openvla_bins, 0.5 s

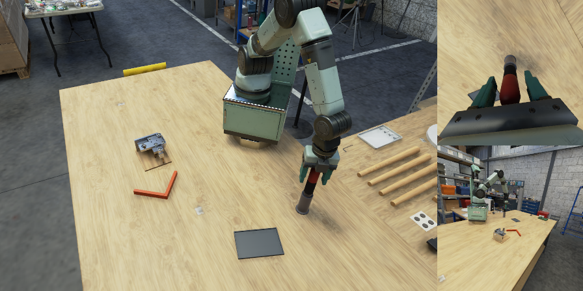R 306 107 903, -1 74 68, 99 9 -9, 60. Camera 841, 1 -75 -66

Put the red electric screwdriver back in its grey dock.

128 113 115 128 128 128 163
